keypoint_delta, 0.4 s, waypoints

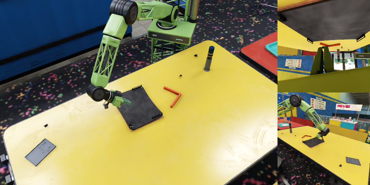R -83 1116 941, 75 64 19, -40 21 89, 5. Base. Camera 1971, -2 73 68, 100 3 0

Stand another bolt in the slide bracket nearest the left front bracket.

R556481492458540500451544482 B500500500
